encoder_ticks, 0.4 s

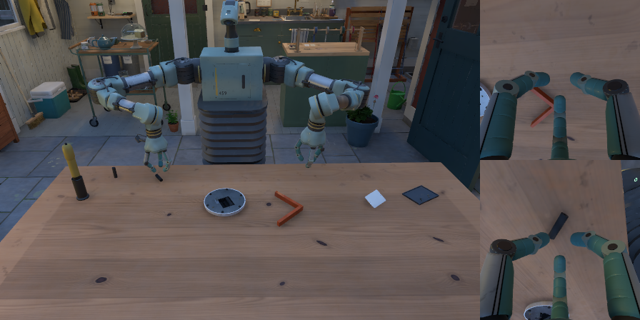R joints 81 66 -95 129 -132 98 88, 365 -305 820, 0 0 -100, -59 81 0, 33, tips 0 -25 146, 21 13 146, -22 12 147. L joints 78 54 -73 104 -131 125 121, 451 292 898, -13 -7 -99, -42 91 -1, 33, tips 0 24 147, 21 -12 147, -21 -13 147. Torso joints 311. Base. Camera 1532 41 1545, -86 -1 -51, 0 100 -1
2967,2799,963,3512,550,3165,3049,33,0,-25,146,21,13,146,-22,12,147,2935,2663,1217,3233,562,3471,3425,33,0,24,147,21,-12,147,-21,-13,147,311,0,0,2048

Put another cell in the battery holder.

2925,2789,954,3492,523,3127,3063,34,0,-25,147,22,13,146,-22,12,146,2935,2663,1217,3232,562,3471,3425,33,0,25,147,21,-12,147,-21,-13,147,311,0,0,2048
